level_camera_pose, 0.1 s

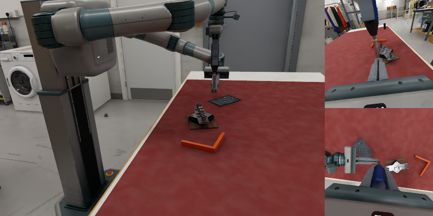R 234 243 1134, 0 100 0, -27 0 -96, 34. L 235 386 1148, -25 38 -89, -96 0 27, 3. Base. Camera 488, -2 38 93, 100 6 0
R559561534500600500473500404034 L559596537475538411404500527003 B500500500

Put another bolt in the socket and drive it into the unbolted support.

R559561535500600500473500404024 L559596537475538411404500527000
